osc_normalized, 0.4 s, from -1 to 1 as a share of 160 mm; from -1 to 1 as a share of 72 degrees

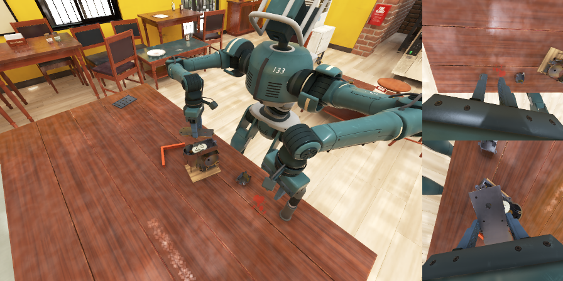R 436 -72 228, 5 14 -99, 81 58 12, 58. L 470 329 276, 0 -4 -100, -20 -98 4, 24. Base. Camera 802 423 766, -48 -53 -70, -75 67 1

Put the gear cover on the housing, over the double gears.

[-0.003, -0.002, -0.068, -0.093, 0.000, 0.391, 0.13, 0.000, 0.052, -0.003, 0.022, 0.002, 0.000, 0.56, 0.000, 0.000, 0.000]
